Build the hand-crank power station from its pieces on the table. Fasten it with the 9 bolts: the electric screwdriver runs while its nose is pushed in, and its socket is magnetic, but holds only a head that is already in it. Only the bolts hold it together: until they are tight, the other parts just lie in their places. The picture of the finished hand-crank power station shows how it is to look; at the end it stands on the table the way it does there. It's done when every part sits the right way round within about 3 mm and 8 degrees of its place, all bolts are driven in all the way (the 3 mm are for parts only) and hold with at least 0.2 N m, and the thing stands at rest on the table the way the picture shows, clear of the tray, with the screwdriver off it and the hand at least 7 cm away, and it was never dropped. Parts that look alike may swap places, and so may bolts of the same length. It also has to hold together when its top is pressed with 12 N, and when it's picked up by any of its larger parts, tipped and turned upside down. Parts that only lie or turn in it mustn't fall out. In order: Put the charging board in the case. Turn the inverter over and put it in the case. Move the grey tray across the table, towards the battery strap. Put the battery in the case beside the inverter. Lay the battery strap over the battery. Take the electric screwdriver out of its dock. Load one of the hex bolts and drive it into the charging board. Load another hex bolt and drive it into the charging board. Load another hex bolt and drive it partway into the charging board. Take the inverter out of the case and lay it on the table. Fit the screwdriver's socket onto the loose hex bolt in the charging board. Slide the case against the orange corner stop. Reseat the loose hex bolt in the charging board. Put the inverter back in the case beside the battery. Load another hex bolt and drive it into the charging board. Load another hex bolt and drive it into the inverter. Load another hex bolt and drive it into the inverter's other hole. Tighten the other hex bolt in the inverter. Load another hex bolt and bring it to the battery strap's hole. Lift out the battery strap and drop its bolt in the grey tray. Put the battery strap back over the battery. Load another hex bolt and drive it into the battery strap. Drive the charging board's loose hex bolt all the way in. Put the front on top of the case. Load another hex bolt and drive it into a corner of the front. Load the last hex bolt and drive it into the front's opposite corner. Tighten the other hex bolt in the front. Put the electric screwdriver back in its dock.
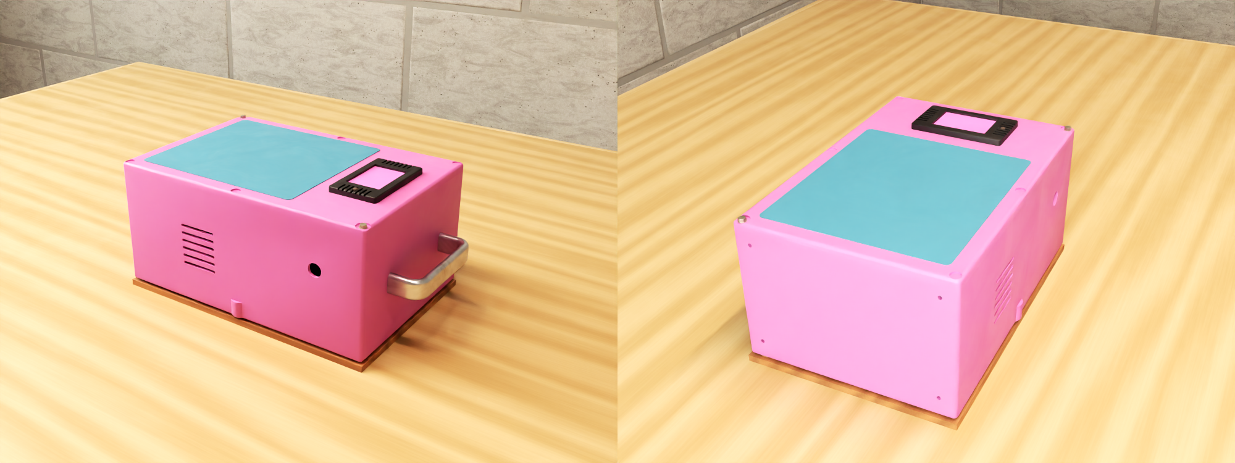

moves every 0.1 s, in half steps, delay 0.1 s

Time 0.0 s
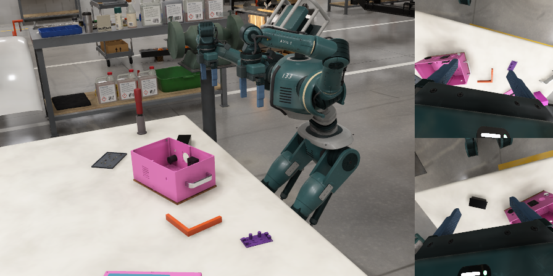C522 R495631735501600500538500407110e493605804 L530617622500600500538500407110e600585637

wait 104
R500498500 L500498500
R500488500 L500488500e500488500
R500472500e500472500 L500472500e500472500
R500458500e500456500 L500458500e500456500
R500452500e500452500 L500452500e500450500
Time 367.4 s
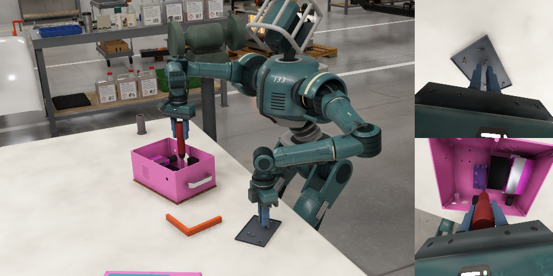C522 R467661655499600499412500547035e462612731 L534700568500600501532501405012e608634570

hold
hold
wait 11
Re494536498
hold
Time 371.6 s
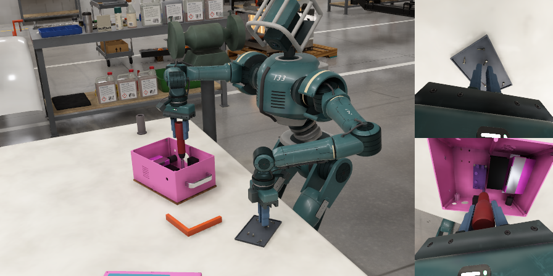C522 R467661655499600499412500548035e461619730 L534700568500600501532501405012e608633570

hold
hold
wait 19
Re500518498
hold
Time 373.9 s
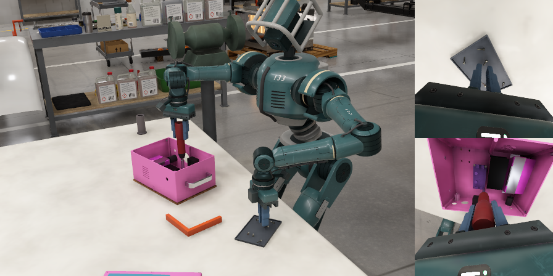C522 R467661655499600499412500548035e461619730 L534700568500600501532501405012e608633570

R500502500
R500492500
hold
R500498498
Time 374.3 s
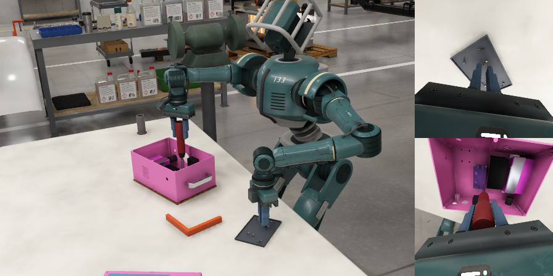C522 R467660655500600499412500548035e461620729 L534700568500600501532501405012e608634570

hold
R500498500
hold
hold
hold
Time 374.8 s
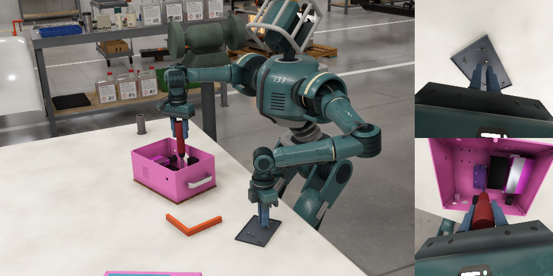C522 R467660655500600499412500548035e461620729 L534700568500600501532501405012e608634570

hold
hold
hold
hold
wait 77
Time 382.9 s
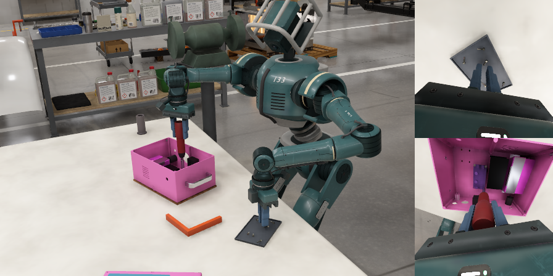C522 R467660655500600499412500548035e461620729 L534700568500600501532501405012e608634570

hold
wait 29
R500496500
R502496500
R502496498
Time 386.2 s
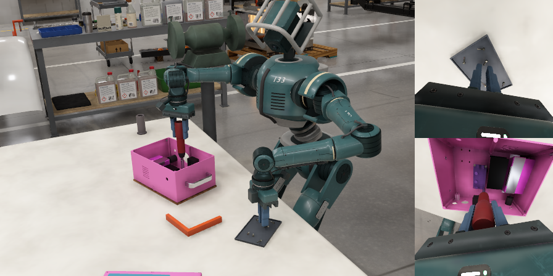C522 R467660655500600499412500548035e461620729 L534700568500600501532501405012e608634570

hold
hold
hold
hold
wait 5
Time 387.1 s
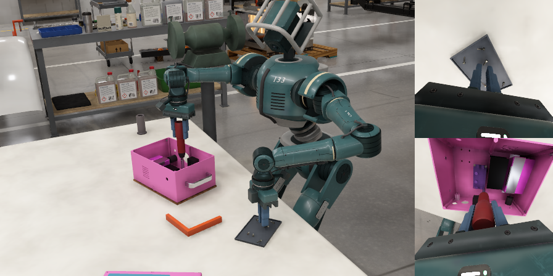C522 R467660655499600500412500548035e461620729 L534700568500600501532501405012e608634570

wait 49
R500496500
hold
R498496502
hold
R500494500
R502492500
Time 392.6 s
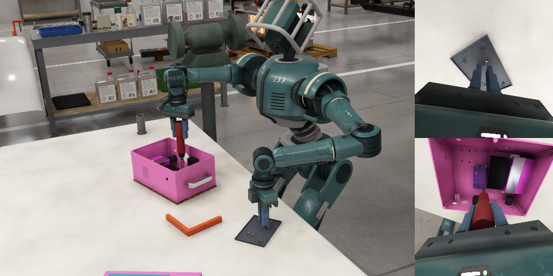C522 R467660655500600499412500548035e461620729 L534700568500600501532501405012e608634570

hold
hold
R500496500
hold
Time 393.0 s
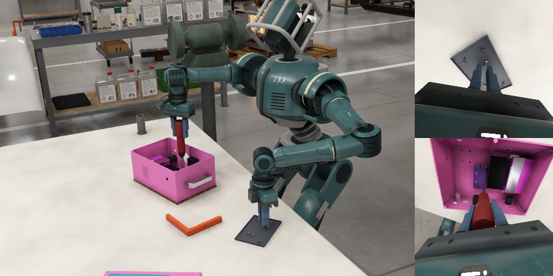C522 R467659655500600499412500548035e461620729 L534700568500600501532501405012e608634570

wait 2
R502496500
hold
R500494500
R500494500
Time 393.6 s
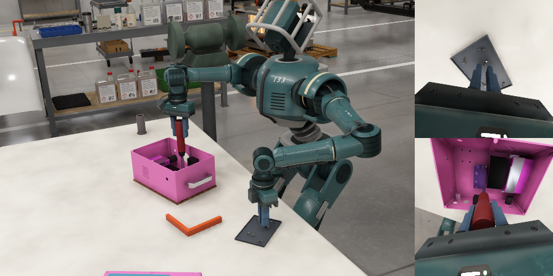C522 R467659655500600499412500548035e461620729 L534700568500600501532501405012e608634570

R500492500
hold
hold
hold
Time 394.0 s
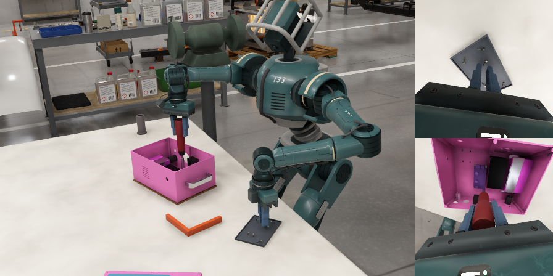C522 R467658655500600499412500548035e461619729 L534700568500600501532501405012e608634570

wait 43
R500496500
R500494500
R502492500e502486502
R504488500
R506484502e502478506
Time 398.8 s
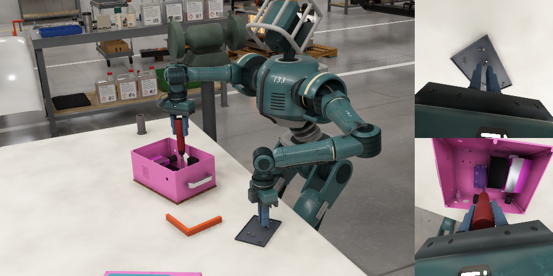C522 R467657655500600499412500548035e461618729 L534700568500600501532501405012e608634570

R506486502
R504490504
hold
hold
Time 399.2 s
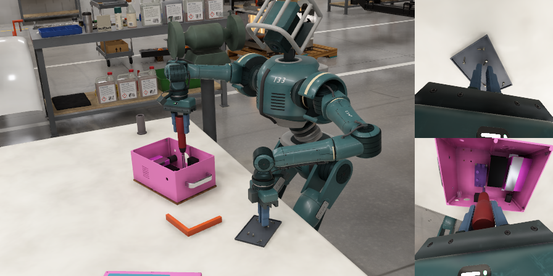C522 R468655655500600499412500548035e462615730 L534700568500600501532501405012e608634570

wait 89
R498498502
R496500504498500496500
R492502508498502494500
R490502508498502492500
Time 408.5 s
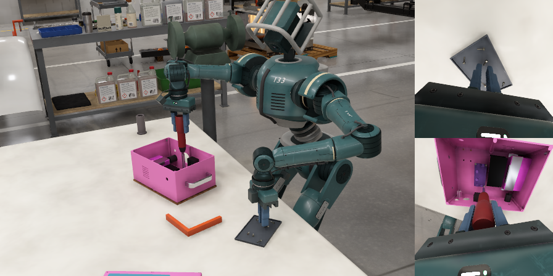C522 R468655656501600499412501548035e461615730 L534700568500600501532501405012e608634570

R492502506498500494500
R496502504498500494500
R498500502
hold
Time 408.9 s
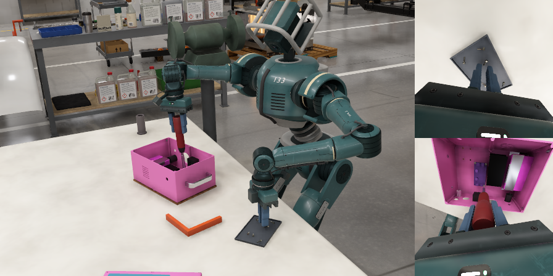C522 R466656657506600498413506548035e461617732 L534700568500600501532501405012e608634570

hold
hold
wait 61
R498500498
R494502496
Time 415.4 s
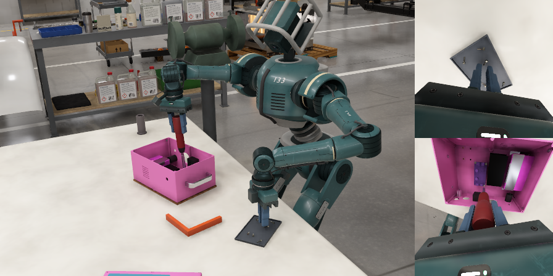C522 R466656657506600498413507549035e461617732 L534700568500600501532501405012e608634570

R492506494
R492508494
R496508496
R498506496
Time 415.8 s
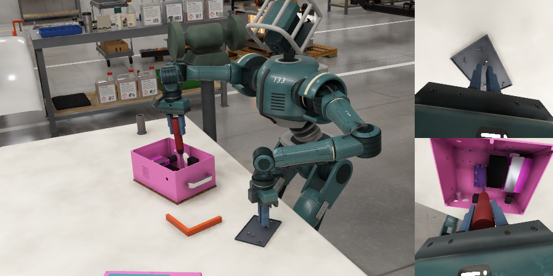C522 R464657656506600498413507549035e461618731 L534700568500600501532501405012e608634570

hold
R500500500
hold
hold
hold
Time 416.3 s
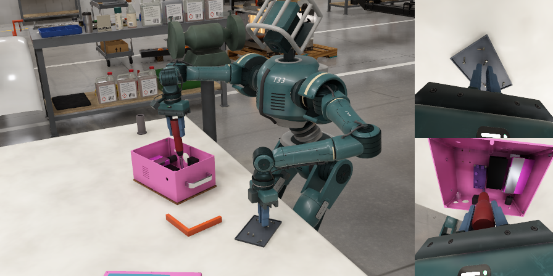C522 R464659656506600498413507549035e461618731 L534700568500600501532501405012e608634570

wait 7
R500500500
hold
R500502500
R500502500
R500502500
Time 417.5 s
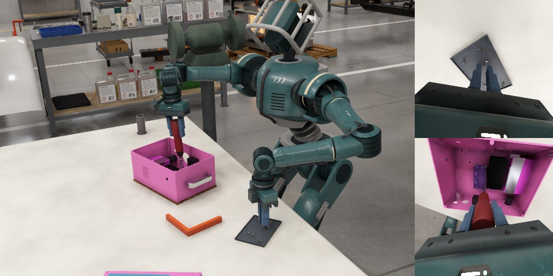C522 R464659656506600498413507549035e461619731 L534700568500600501532501405012e608634570

R500502500
R500502500
R500502500
hold
R500502500
R500498500
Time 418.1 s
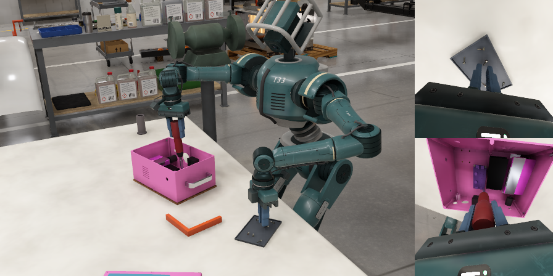C522 R464660656506600498413507549035e461619731 L534700568500600501532501405012e608634570

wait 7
R500502500
R500506500
R500508500
R500510500
hold
hold
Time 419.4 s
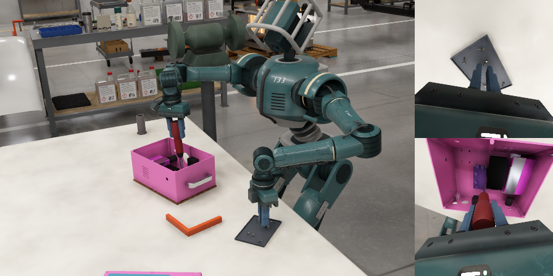C522 R464660656506600498413507549035e461619731 L534700568500600501532501405012e608634570

R500506500
hold
R500506500
hold
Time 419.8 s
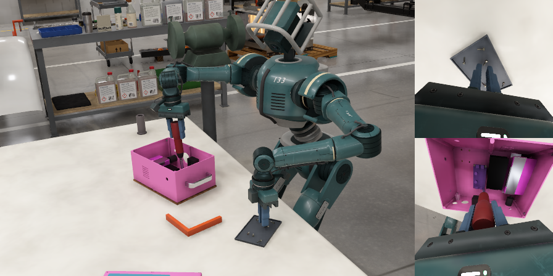C522 R464661656507600498413507549034e461619731 L534700568500600501532501405012e608634570

hold
hold
R500508500
hold
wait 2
